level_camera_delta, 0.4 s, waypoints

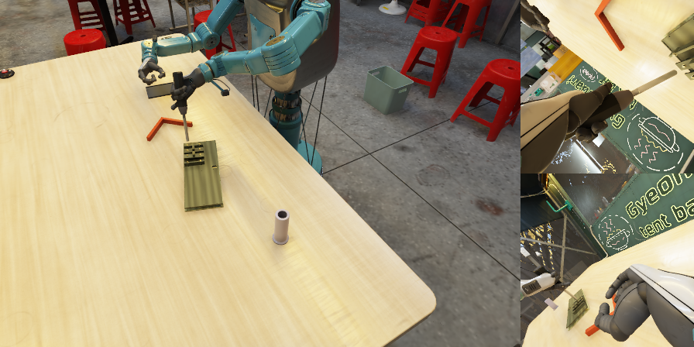R -398 704 1226, 75 19 -63, -65 4 -76, 4, tips 18 33 106, 18 60 108, 6 44 74. L -276 611 938, -30 4 -95, 92 -25 -30, 0, tips 67 -96 78, 21 -31 71, 5 -29 59. Base. Camera 833, 0 71 71, 100 -1 0

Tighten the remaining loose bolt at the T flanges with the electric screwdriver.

R501500500t500500500i500499500m500500499 L538505452532493507500t498500502i500500494m500495498 B500500500
